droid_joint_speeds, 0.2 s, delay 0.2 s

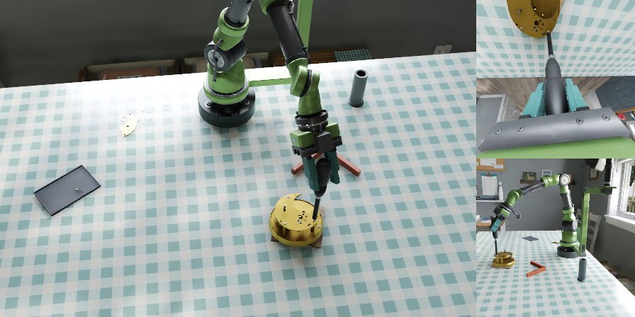R joints -48 14 -32 102 3 37 -16, 485 168 993, 55 16 -82, -28 96 0, 39. Camera 1229 -98 1974, -64 7 -76, 11 99 0

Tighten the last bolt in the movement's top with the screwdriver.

[0.02, 0.02, 0.02, 0.02, 0.04, -0.05, -0.01, 0.69]
